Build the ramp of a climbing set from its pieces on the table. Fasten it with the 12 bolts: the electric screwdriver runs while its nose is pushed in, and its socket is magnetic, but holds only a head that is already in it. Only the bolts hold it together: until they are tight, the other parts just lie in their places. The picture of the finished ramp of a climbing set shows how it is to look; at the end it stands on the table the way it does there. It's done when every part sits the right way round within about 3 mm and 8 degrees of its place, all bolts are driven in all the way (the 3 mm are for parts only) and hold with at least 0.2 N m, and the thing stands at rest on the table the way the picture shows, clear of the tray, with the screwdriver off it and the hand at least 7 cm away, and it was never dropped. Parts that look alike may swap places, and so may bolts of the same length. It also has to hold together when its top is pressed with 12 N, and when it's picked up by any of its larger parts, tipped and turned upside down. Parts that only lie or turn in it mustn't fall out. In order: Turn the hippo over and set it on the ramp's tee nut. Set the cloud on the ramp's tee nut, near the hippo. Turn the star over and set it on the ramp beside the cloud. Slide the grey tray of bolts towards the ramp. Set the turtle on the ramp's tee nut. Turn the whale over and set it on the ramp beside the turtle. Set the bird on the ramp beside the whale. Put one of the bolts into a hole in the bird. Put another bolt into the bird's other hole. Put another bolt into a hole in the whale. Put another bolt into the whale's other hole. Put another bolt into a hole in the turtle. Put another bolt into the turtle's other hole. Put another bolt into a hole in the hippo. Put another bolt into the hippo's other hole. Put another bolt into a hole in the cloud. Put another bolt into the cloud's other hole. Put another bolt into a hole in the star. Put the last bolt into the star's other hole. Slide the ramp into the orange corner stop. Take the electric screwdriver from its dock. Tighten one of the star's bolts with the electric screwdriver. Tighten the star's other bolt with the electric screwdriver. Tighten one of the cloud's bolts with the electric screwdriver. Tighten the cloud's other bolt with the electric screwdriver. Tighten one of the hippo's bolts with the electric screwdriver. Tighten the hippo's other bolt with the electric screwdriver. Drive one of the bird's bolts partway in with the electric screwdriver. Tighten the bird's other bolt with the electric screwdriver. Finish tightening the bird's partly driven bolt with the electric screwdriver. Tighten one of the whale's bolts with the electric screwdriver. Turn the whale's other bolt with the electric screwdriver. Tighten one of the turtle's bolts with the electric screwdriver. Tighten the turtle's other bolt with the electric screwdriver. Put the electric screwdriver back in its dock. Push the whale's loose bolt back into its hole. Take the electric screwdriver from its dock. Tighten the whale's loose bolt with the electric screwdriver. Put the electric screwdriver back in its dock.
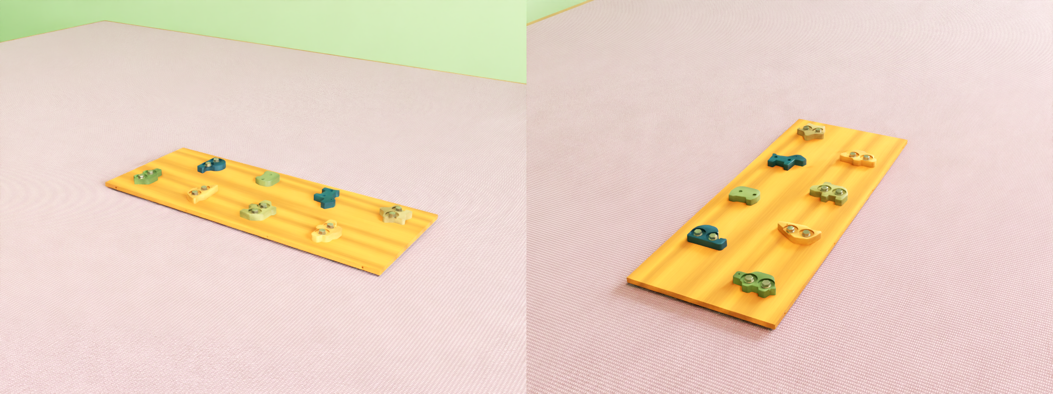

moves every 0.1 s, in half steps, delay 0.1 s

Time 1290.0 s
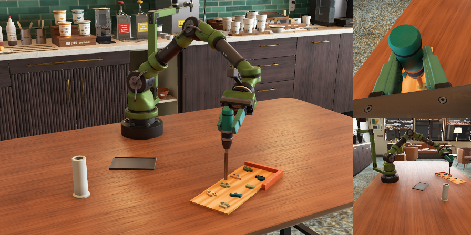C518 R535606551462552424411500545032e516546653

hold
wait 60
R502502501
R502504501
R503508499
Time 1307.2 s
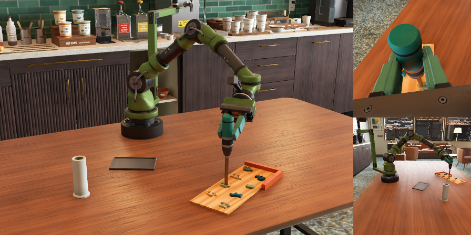C518 R536611551462551423411501545032e518548653

hold
hold
hold
hold
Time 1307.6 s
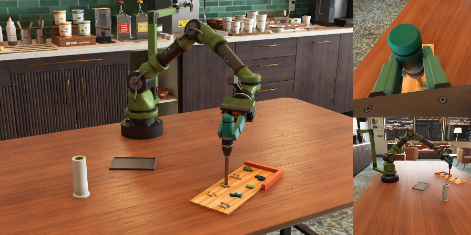C518 R536611551462551423411501545032e518548653

hold
hold
hold
hold
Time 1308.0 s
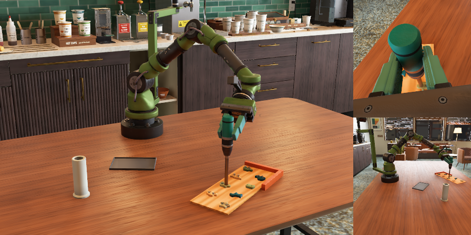C518 R536611551462551423411501545032e518548653

R502506505500500500500
R504498509496500503500
R512500517490502506500
R520506528483502512500
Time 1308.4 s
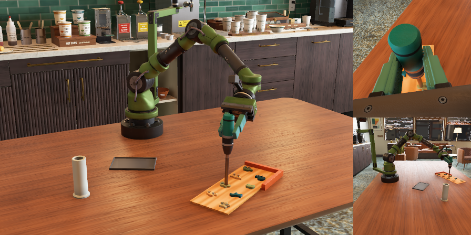C518 R536610552461548421411501545032e518548655

R526508538479500516500
R529510541476500517500
R529514541476500517500
R530518539476500517500
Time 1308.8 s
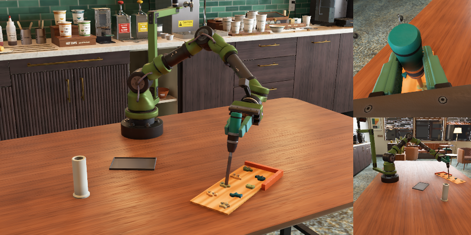C518 R542611561455523414411497546032e529559665

R528520538476500517500
R525520535479500516500
R517512524486500511500
R507502513
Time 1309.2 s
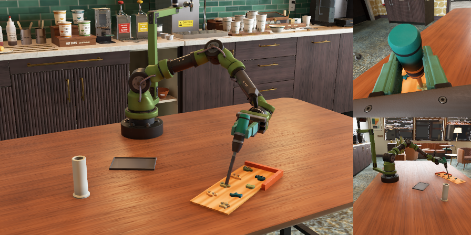C518 R547614567453501412412493547032e536572672

R500490500504500497500
R494482495509500496500
R489472490513500491500
R492466489518500487500
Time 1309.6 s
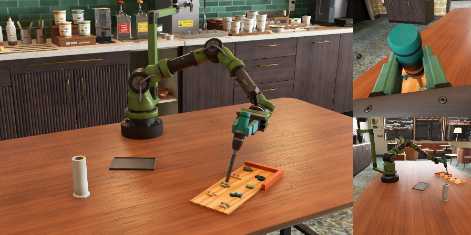C518 R546611567453508412412494546032e533565671

R497468492521500486500
R499478497521500486500
R504488502519500485500
R503492504521500486500
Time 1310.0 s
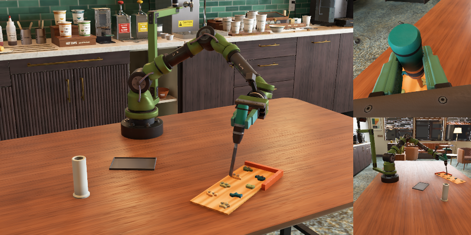C518 R546606566455525414411497546032e528557669

R504494504521500486500
R503496504521502486500
R499498497521502486500
R496500491521500486500
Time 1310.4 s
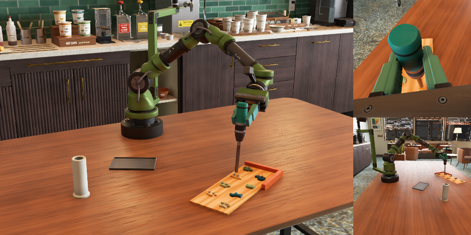C518 R547606567458544420411499546032e523550665

R496500491514500489500
R499500497
R502502501
R499502502
